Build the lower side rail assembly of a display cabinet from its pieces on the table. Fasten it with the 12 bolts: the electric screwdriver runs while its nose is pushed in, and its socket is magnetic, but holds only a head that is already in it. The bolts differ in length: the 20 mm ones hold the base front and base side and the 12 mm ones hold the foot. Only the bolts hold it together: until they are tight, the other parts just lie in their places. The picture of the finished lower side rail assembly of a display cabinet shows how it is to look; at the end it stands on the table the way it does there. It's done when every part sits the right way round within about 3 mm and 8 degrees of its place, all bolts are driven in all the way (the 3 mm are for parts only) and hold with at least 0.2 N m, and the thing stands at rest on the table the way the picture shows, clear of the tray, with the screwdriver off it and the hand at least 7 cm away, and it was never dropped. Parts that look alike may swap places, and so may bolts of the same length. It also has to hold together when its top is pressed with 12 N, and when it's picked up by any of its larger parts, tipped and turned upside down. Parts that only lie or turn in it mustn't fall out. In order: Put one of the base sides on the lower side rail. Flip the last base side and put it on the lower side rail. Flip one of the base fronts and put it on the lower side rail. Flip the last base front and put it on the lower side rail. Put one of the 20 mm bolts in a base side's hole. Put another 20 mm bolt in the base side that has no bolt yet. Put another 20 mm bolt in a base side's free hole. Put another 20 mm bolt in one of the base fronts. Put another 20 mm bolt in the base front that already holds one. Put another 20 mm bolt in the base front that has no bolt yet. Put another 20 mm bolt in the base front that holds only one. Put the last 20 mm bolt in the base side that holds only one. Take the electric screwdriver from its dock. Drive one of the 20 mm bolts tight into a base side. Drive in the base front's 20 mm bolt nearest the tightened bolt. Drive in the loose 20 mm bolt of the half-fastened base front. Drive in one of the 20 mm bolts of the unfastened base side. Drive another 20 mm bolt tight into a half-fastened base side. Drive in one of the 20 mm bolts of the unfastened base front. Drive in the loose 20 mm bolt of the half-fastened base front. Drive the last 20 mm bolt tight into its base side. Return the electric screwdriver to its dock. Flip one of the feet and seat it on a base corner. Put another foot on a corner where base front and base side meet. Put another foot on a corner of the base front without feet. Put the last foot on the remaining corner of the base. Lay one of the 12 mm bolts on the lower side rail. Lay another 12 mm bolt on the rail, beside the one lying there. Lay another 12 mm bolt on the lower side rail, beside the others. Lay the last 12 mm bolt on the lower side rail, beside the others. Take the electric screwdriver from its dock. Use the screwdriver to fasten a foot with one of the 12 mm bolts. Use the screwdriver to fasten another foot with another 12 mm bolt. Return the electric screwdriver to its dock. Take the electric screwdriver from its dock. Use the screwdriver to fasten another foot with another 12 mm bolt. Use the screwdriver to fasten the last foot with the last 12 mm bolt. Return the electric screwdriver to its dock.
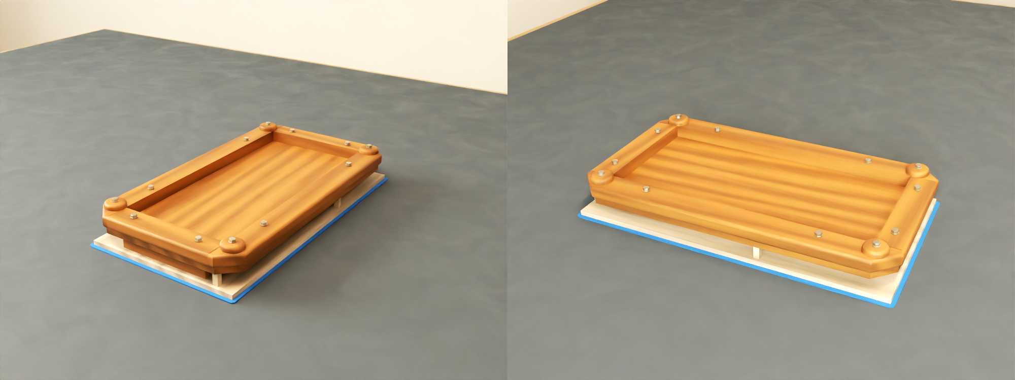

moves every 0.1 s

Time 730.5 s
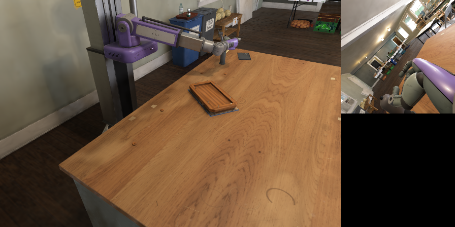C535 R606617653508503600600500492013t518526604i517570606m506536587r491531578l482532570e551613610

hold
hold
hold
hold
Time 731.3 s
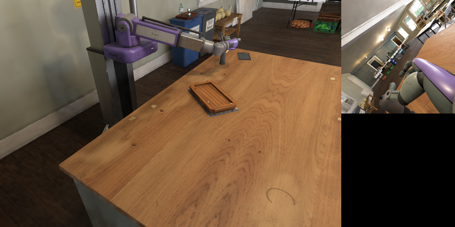C535 R607617653508503600600500492009t537534608i518575607m505541594r491533582l481533572e551614611

Rt542551482i504513503m498544525r496533528l490522521
Rt517556472i503512502m500546518r496544524l487538522
Rt506536477i503509501m500530508r497535513l489532514
Rt494519489m501515501r500521504l493521505
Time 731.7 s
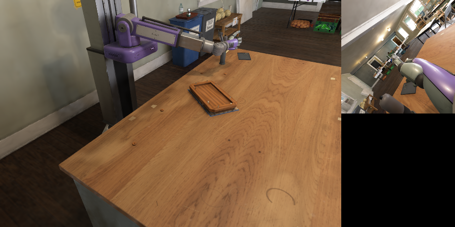C535 R607617653508503600600500492000t569591581i522588609m505589616r486578611l469569596e551614611

Rt495506497r500512501l498509501
Rt496503499l499505500
Rm500501500r500504500
hold
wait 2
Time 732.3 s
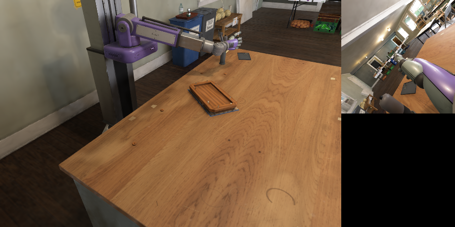C535 R607617653508503600600500492000t565595580i523589609m505592616r486587611l467576596e551614611

hold
R499499500
R496500508
R493502518500499500500
R490503525
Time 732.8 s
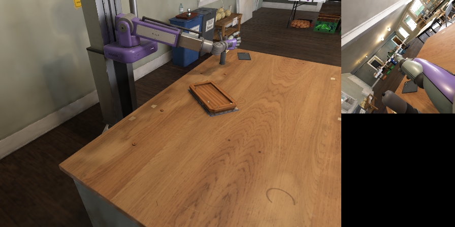C535 R605618658507503600600500493000t565595580i523589609m505592616r486587611l467576596e550614613

R489503527
R490502526
R491502525
R493501523
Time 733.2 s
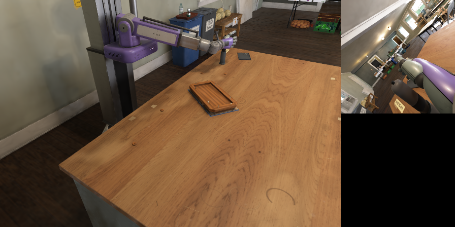C535 R601619669507503600600500493000t565595580i523589609m505592616r486587611l467576596e546615622

R495500520
R496500517
R496500514
R495499513
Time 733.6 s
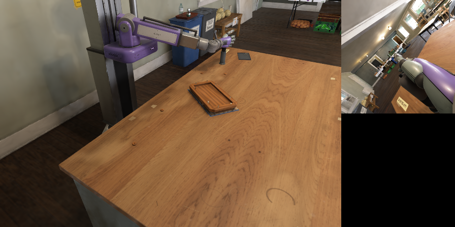C535 R600620676507503600600500493000t565595580i523589609m505592616r486587611l467576596e545615629

R494499512
R495499508
hold
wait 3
Ri500494500m500494499r500494499l500495499
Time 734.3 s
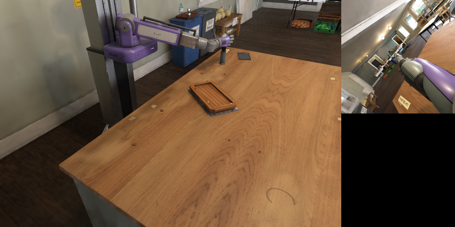C535 R599620679507503600600500493000t565595580i523589609m505592616r486587611l467576596e543615632

Ri499485497m500483497r501484497l502487497
Ri499485497m500483497r501484497l502487497
Ri499486496m500484495r501485495l502488496
Ri499486494m500485493r501486494l502488495
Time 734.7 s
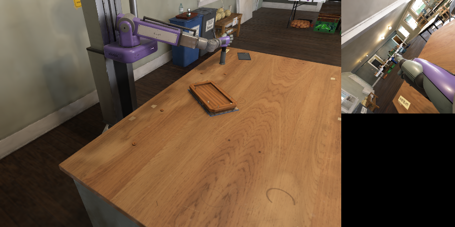C535 R599620679507503600600500493000t565595580i522573606m505574612r487570607l470562593e543615632

Ri500487494m500486493r501487493l501489494
Ri500488493m500486492r501487492l501490493
Ri500489492m500488491r500488491l499503502
Ri499489491m500488489r500488490
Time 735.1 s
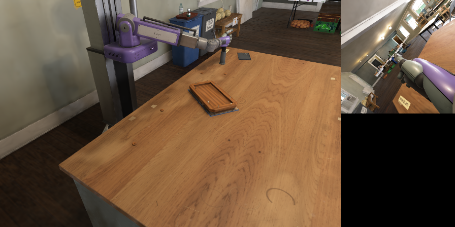C535 R599620679507503600600500493000t565595580i522558599m505558604r488555599l471551587e543615632

Ri499488489m500487488r501488488
Ri499488488m500487486r501488487
Ri500489487m500488486r500489486
Ri501500500m500501500r500501500l501498499
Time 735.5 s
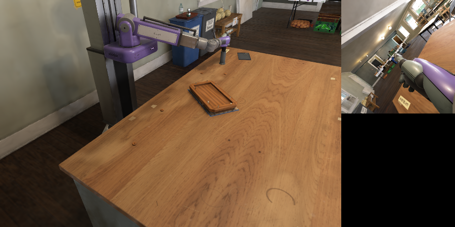C535 R599620679507503600600500493000t565595580i521543586m505542588r489540585l470558591e543615632

Rt498501500i500500499m500500499r500500499
Ri500500498m500500498r500500499l500497498
Ri500499497m500499497r500499498l500497498
Ri500499497m500499497r500499497l500497498
